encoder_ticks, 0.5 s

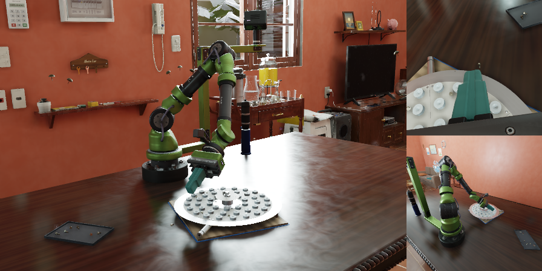R joints -52 42 -51 133 -84 34 -37, 360 -144 842, 29 -81 -50, -94 -34 1, 0. Camera 1256 -786 1228, -77 60 -21, 62 79 -3
1452,2522,1462,3557,1098,2432,1631,0

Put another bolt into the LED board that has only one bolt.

1727,2319,1590,3486,1348,2383,1179,24
